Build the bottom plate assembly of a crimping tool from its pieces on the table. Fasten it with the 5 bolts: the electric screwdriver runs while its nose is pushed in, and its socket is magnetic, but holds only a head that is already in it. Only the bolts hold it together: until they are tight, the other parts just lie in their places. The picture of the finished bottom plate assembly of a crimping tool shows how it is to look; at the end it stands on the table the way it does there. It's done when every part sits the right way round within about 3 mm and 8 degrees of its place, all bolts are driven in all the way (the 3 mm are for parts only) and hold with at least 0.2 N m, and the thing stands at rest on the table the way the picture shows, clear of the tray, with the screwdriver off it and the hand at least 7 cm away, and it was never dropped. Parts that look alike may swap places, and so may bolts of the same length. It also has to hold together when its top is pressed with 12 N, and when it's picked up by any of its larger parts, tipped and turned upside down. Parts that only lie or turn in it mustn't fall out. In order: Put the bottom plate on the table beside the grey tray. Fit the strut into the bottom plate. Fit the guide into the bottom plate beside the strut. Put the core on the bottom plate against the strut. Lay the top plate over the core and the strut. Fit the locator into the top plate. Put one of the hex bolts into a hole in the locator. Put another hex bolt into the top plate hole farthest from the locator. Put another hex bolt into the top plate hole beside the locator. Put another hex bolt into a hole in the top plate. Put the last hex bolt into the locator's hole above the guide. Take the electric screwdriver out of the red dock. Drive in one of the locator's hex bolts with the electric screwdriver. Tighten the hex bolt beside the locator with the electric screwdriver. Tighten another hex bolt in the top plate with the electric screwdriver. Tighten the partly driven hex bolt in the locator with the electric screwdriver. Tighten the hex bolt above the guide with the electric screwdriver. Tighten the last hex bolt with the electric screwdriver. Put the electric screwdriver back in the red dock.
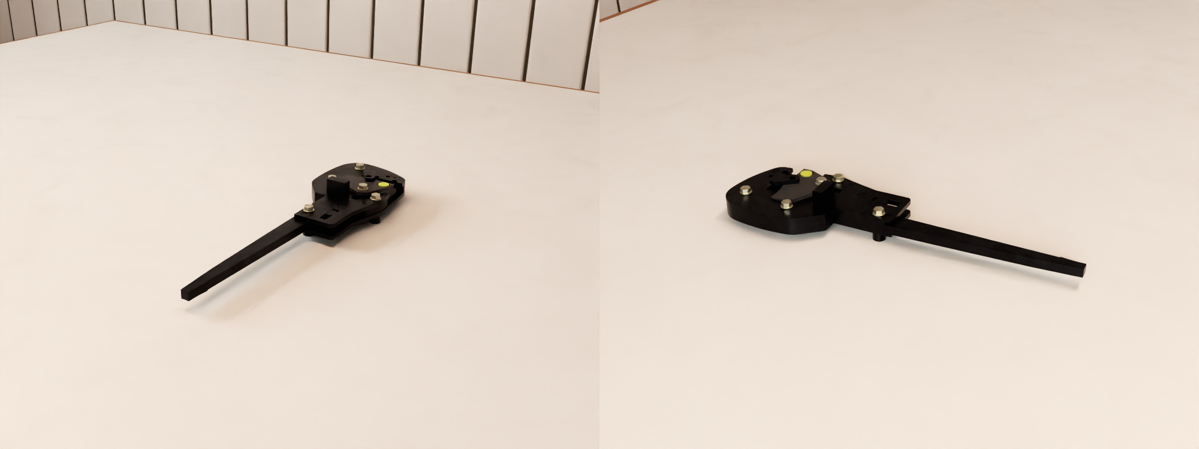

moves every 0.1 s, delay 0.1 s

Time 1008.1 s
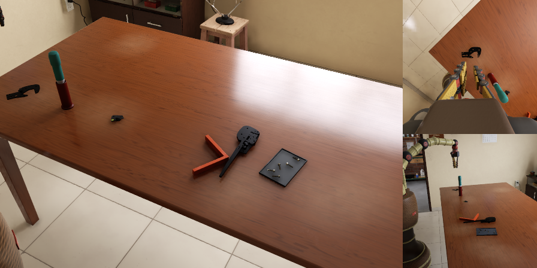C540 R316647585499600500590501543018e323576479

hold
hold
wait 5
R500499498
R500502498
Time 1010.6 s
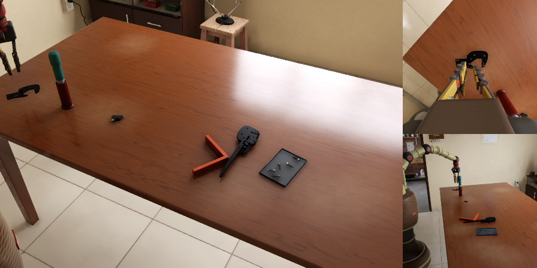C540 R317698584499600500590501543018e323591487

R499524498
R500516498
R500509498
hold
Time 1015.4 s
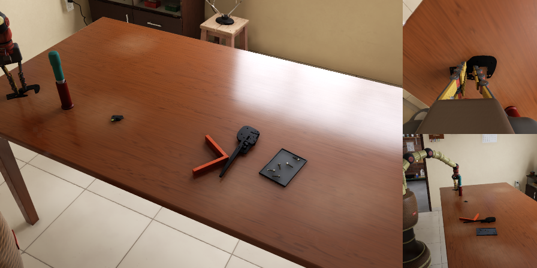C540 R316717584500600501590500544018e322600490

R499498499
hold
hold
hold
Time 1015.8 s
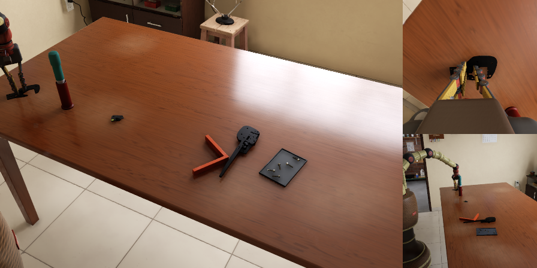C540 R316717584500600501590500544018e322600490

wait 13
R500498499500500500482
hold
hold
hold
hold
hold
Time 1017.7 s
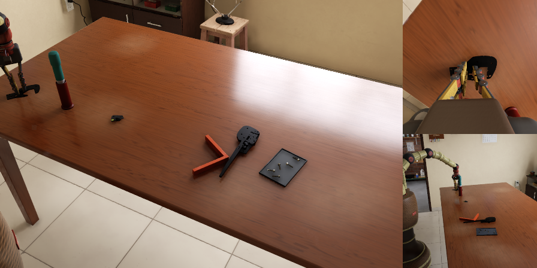C540 R316717584500600501590500544008e322600491

hold
hold
hold
R500497498
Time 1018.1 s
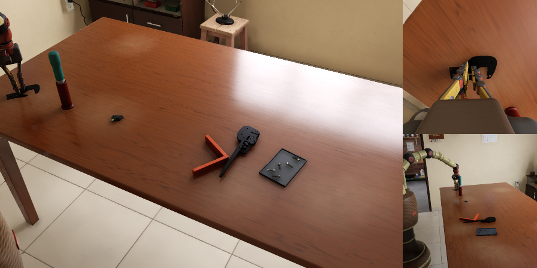C540 R316717584499600501590500544007e322600491

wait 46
R500496499
R500492499
R500486499
R500481498
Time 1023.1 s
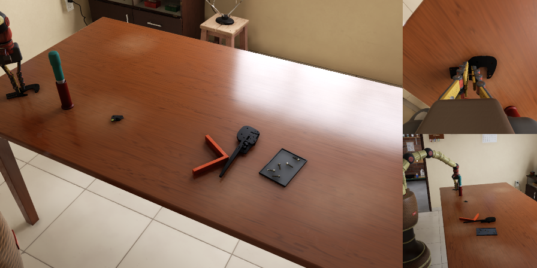C540 R316715584499600501590500544007e322599490

R501476495
R504475490
R509478480500498499500
R515484470500497500500
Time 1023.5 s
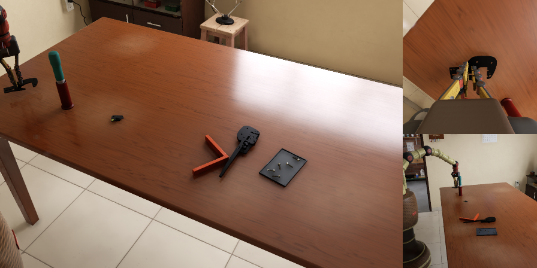C540 R318707581500600501590500544007e323591485

R520490460499496500500
R524493454499496500500
R525495450499496500500
R525495449499495500500
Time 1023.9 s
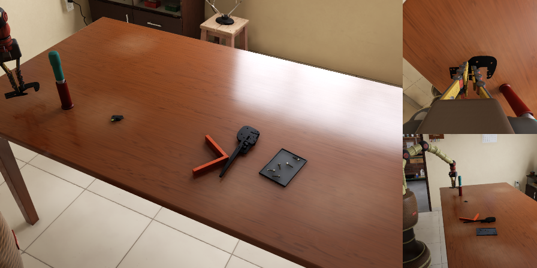C540 R327704563499600502587500549007e328577474

R525495449499495499500
R525495449499495499500
R525495450499496499500
R526496451499496500500
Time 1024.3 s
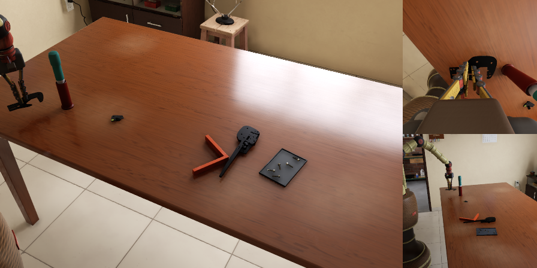C540 R338703542500600502583499555007e333567461

R529496456499495500500
R533496463499495500500
R540497472499495499500
R546498479499495499500
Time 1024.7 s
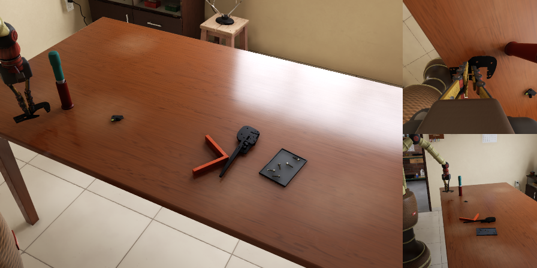C540 R352702527499600501579500561007e339561452

R551498483499495499500
R553499485499495499500
R554499487500495499500
R554499487500495499500
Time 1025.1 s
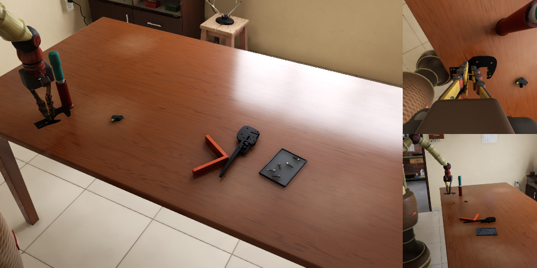C540 R373703521499600501574501567007e349561449

R553498487500495499500
R553499487500495499500
R554499487500494499500
R555499487500494499500
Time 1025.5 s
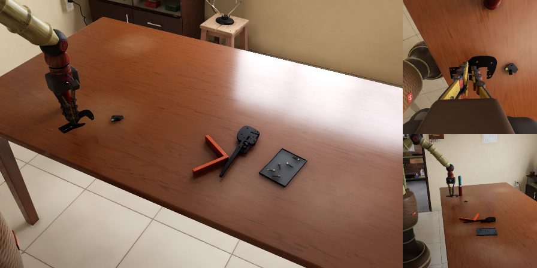C540 R395703516498600501569501572007e359563448

R555499486500495499500
R554499486500495499500
R554499486500495499500
R554497487500495499500
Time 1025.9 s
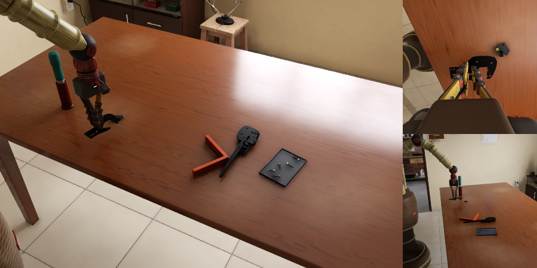C540 R418704510498600500563501577007e370566447

R554498487500495499500
R553499486500494499500
R553500486500494499500
R554499486500495499500
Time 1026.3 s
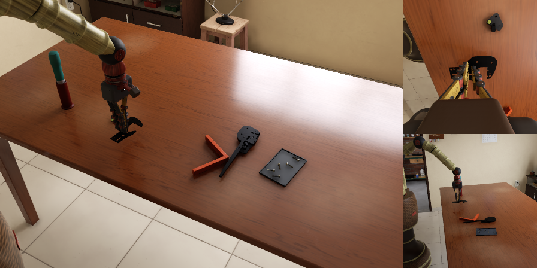C540 R440704505498600500557501582007e382571445

R554500486500495499500
R553500486500495499500
R548499487500495499500
R541498489500496499500
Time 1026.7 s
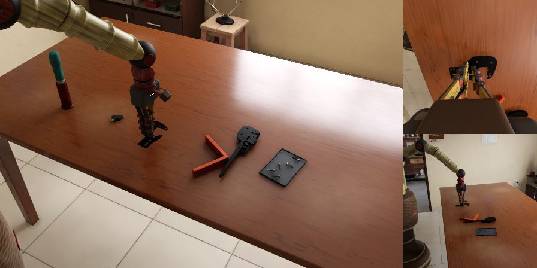C540 R462705500497600500551502586007e394578444

R529498493500497498500
R518498495
R508497498501499499500
hold
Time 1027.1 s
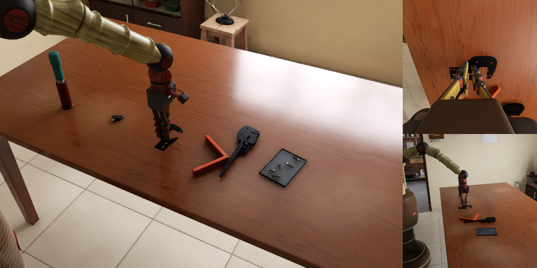C540 R471705498499600500548501588007e398581444

hold
hold
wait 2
B502499500
B507497500
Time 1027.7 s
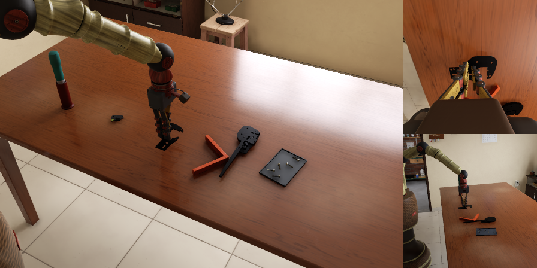C540 R471705498499600500548500588007e398581444

B512494500
B517492500
B521489500
B526487500
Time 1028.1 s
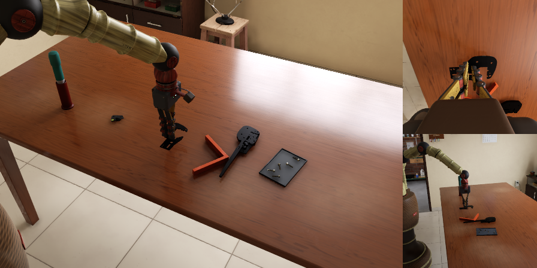C540 R477705499499600500548500588007e406581444

B529486500
B532484500
B535483500
B538482500
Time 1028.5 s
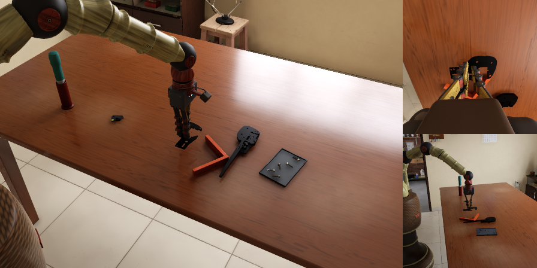C540 R490705500499600500548500588007e420581446

B539481500
B539480500
B539481500
R499497498 B538481500
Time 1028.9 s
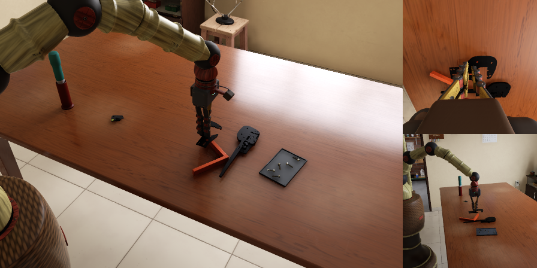C540 R508705502499600500548501588007e438581448

B537482500
B535483500
B532485500
B529486501
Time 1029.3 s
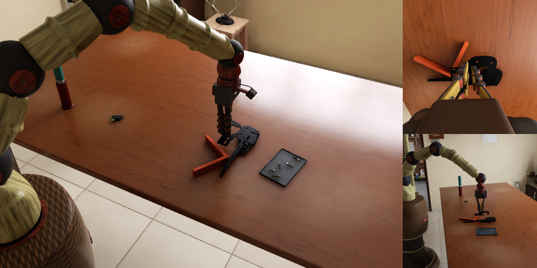C540 R525705504499600500548501588007e454581449

B525488500
B521489500
B516492500
B511494500
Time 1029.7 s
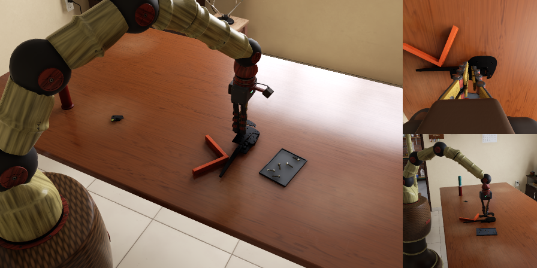C540 R536705505499600500548501588007e464581450

B506497500
hold
hold
hold
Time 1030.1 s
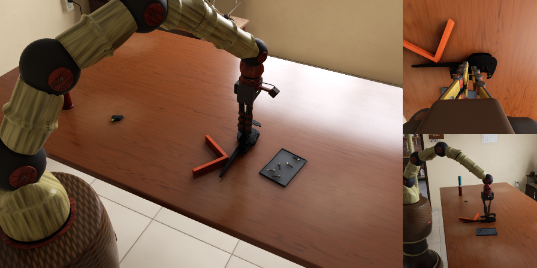C540 R538705505499600500548500588007e465581451

hold
hold
hold
hold
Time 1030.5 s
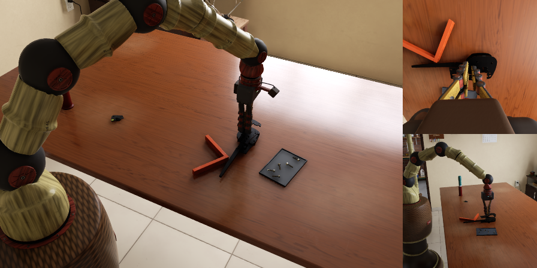C540 R538705505499600500548500588007e466581451

hold
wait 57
R499501499
R499504499
R499509498
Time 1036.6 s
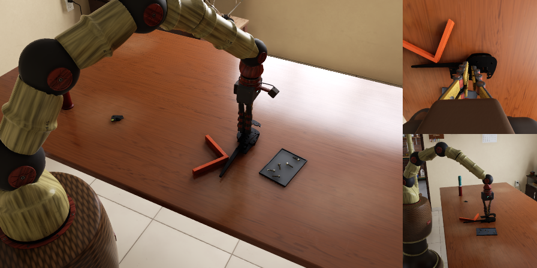C540 R538706505499600500548501588007e466582451

R499510498
R499509498
R499505499
R499502499
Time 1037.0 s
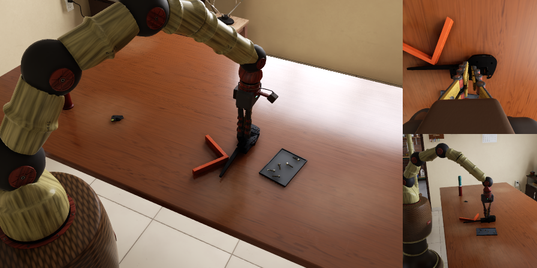C540 R538710505499600500548501588007e467584452

hold
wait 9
R500498499
R500500499500500499500
R500501499
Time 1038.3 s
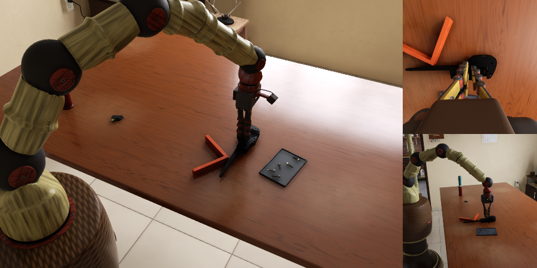C540 R538711505499600500548500588007e467584452

R499501499
R500500499
R500500499
hold
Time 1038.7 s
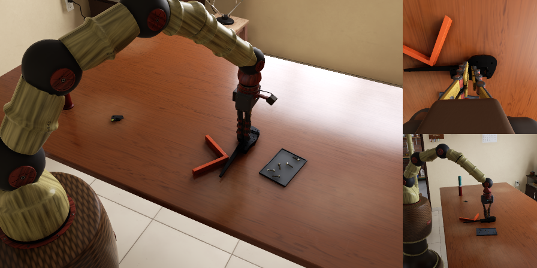C540 R538712505499600500548500588007e467585452

R500499499
R500500499
R500501499
R500502499
hold
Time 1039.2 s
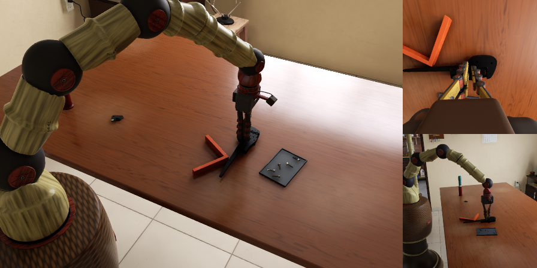C540 R538713505499600500548500588007e467585452

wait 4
R500501499500500500514
R500501499500500500510
hold
hold
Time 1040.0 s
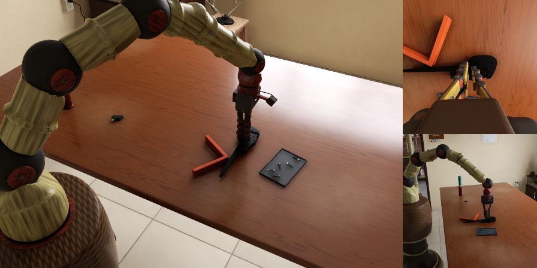C540 R538713505499600500548500588009e468586453

hold
hold
R499498498
hold
